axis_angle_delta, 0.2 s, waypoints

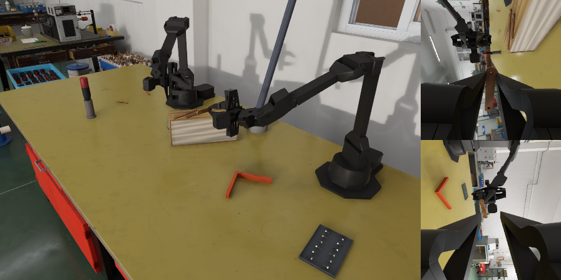R 346 -81 262, 2 100 -1, -2 1 100, 26. L 369 82 234, 13 -98 -17, 9 19 -98, 12. Camera 1002 781 664, -58 -64 -50, -74 67 1

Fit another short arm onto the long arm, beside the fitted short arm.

right position: 0.0 0.0 0.0; rotation: -0.23 -0.43 0.87 0.1
left position: -4.2 -9.6 2.1; rotation: -0.69 0.51 -0.52 12.9; gripper: 0.9
